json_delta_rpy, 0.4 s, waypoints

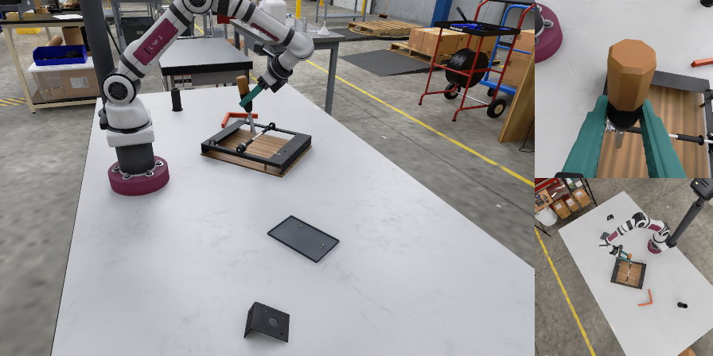R 342 15 213, -48 51 -71, 68 73 6, 30. Camera 53 -998 575, 29 81 -52, 94 -33 1

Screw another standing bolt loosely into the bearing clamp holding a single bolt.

{"arm": {"position": {"x": -48.0, "y": 34.8, "z": -3.9}, "rotation": {"roll": -0.9, "pitch": 2.4, "yaw": 28.5}, "grip": 0.02}}
